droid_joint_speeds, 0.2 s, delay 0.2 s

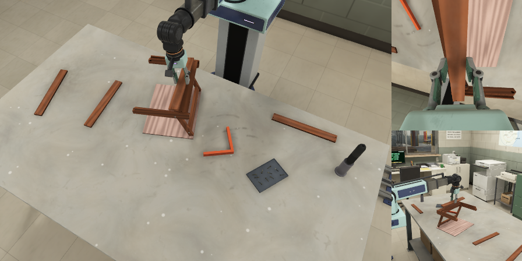R joints -2 96 69 80 8 -97 -14, 647 54 246, -2 15 -99, 30 -94 -15, 36. Torso joints 675. Base. Camera 1374 528 1177, -48 -27 -83, -49 87 0

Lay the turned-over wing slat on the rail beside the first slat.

[0.03, -0.07, -0.005, -0.005, 0.02, 0.06, -0.08, 0.74, 0.000, 0.000, 0.000, 0.00]
